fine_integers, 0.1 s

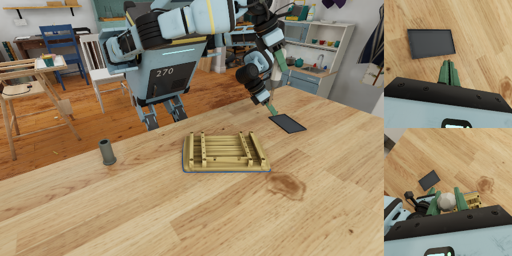R 635 116 315, 32 41 -85, 78 -63 -1, 30. L 577 229 82, 50 41 -76, 77 -62 17, 2. Base. Camera 1019 -490 506, -70 46 -55, 56 83 -1
63459,11587,31545,-25360,-12139,-7084,3013,57657,22865,8154,-25048,-12956,-10182,187,0,0,0

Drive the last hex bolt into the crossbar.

63548,13116,30910,-25362,-12128,-7199,5,58466,21032,8847,-24588,-11618,-11920,0,-1,-3,0
